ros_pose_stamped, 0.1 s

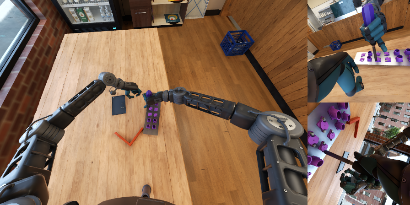R 527 108 135, 58 75 -32, -79 61 -3, 0, tips 66 95 79, 21 30 72, 5 27 64, -12 29 63. L 537 175 61, -22 -14 -97, -53 85 0, 3, tips 18 -34 107, 18 -60 108, 7 -43 75, -10 -40 66. Base. Head 7 66. Camera 220 7 706, 41 5 -91, 12 -99 0
right_pose: {position: {x: 0.5267, y: 0.1076, z: 0.1346}, orientation: {x: -0.367, y: 0.723, z: 0.249, w: 0.530}}
right_gripper: {position: 0.0000}
right_thumb: {thumb_x: 0.0660, thumb_y: 0.0951, thumb_z: 0.0788}
right_index: {index_x: 0.0210, index_y: 0.0301, index_z: 0.0722}
right_middle: {middle_x: 0.0049, middle_y: 0.0273, middle_z: 0.0644}
right_ring: {ring_x: -0.0116, ring_y: 0.0293, ring_z: 0.0629}
left_pose: {position: {x: 0.5372, y: 0.1748, z: 0.0612}, orientation: {x: 0.273, y: -0.953, z: 0.037, w: 0.124}}
left_gripper: {position: 0.0029}
left_thumb: {thumb_x: 0.0175, thumb_y: -0.0339, thumb_z: 0.1066}
left_index: {index_x: 0.0184, index_y: -0.0604, index_z: 0.1081}
left_middle: {middle_x: 0.0066, middle_y: -0.0431, middle_z: 0.0745}
left_ring: {ring_x: -0.0098, ring_y: -0.0399, ring_z: 0.0658}
base: {forward: 0.0000, left: 0.0000, turn_left: 0.000}
head: {pan: 0.122, tilt: 1.144}

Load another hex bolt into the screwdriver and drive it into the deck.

right_pose: {position: {x: 0.5268, y: 0.1076, z: 0.1297}, orientation: {x: -0.366, y: 0.722, z: 0.249, w: 0.532}}
right_thumb: {thumb_x: 0.0644, thumb_y: 0.0957, thumb_z: 0.0794}
right_index: {index_x: 0.0212, index_y: 0.0300, index_z: 0.0672}
right_middle: {middle_x: 0.0049, middle_y: 0.0301, middle_z: 0.0604}
right_ring: {ring_x: -0.0116, ring_y: 0.0321, ring_z: 0.0589}
left_pose: {position: {x: 0.5369, y: 0.1748, z: 0.0612}, orientation: {x: 0.273, y: -0.953, z: 0.037, w: 0.124}}
left_gripper: {position: 0.0030}
left_thumb: {thumb_x: 0.0178, thumb_y: -0.0337, thumb_z: 0.1068}
left_index: {index_x: 0.0184, index_y: -0.0604, index_z: 0.1080}
left_middle: {middle_x: 0.0066, middle_y: -0.0432, middle_z: 0.0742}
left_ring: {ring_x: -0.0098, ring_y: -0.0402, ring_z: 0.0655}
base: {forward: 0.0000, left: -0.0001, turn_left: 0.000}
